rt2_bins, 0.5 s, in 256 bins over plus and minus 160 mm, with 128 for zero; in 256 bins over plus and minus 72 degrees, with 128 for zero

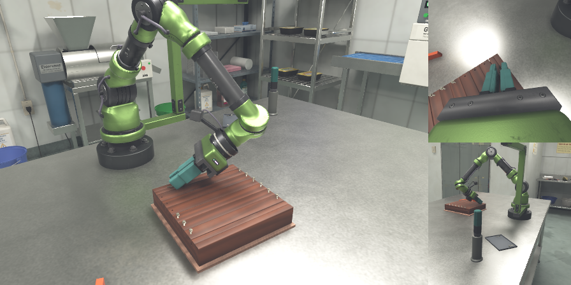R 319 -10 69, -43 -67 -61, -84 54 0, 11. Camera 847 -312 432, -72 56 -41, 62 78 -2

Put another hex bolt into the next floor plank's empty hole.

0 129 129 127 123 131 128 255
